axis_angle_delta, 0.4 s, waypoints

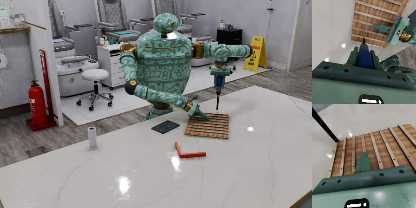R 492 215 31, 29 83 -48, 94 -33 1, 0. L 444 289 214, 1 -1 -100, -33 -94 0, 34. Base. Camera 2152 -286 816, -92 10 -38, 11 99 0

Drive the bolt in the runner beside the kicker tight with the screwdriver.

right position: 0.0 -0.2 -1.0; rotation: -0.87 0.46 -0.18 1.5
left position: 0.1 0.0 0.0; gripper: 0.0
base: 0.0 0.0 0.0
